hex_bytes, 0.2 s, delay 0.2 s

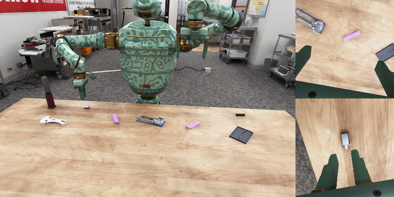R -383 485 973, 1 100 0, 1 0 -100, 24. L 204 201 842, 0 100 0, 100 0 -8, 110. Base. Camera 1326, 0 45 89, 100 -1 0

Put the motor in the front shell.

7F98048567EE80C825C8E800800800800800800000800800800
